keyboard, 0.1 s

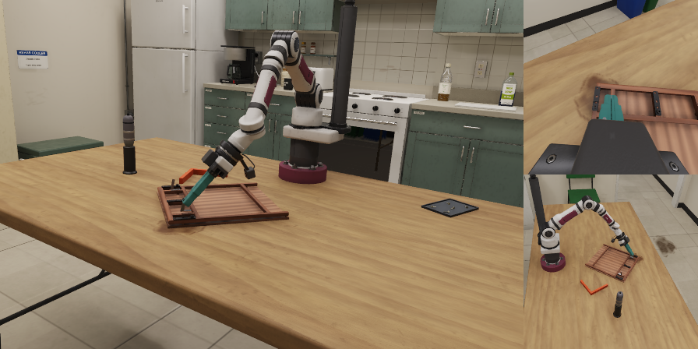R -165 351 1012, -62 76 -22, -31 2 95, 0. Camera 406, 1 26 96, 100 -5 0

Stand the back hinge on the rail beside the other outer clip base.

> f2
